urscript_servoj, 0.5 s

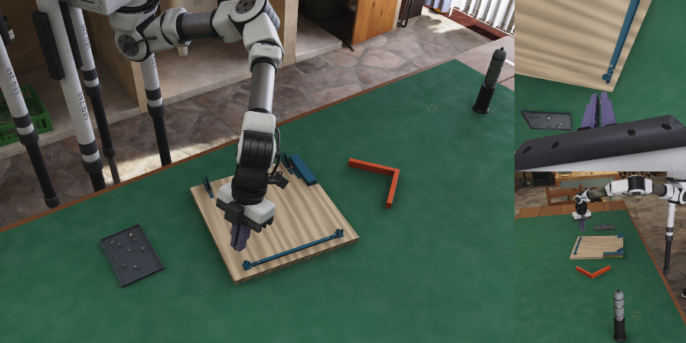R joints -6 112 112 81 54 63 -142, 730 -355 82, -7 -22 -97, 98 -20 -3, 6. Torso joints 548. Base. Camera 1080 -940 896, -34 66 -67, 89 46 0
servoj([-0.1034, 1.9521, 1.9599, 1.4180, 0.9471, 1.1015, -2.4794])
rq_move(242)
set_torso([0.548])
set_base([0.000, 0.000, 0.0000])

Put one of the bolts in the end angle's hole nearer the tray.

servoj([-0.0845, 2.0065, 2.0779, 1.4370, 0.9569, 0.9695, -2.9209])
rq_move(240)
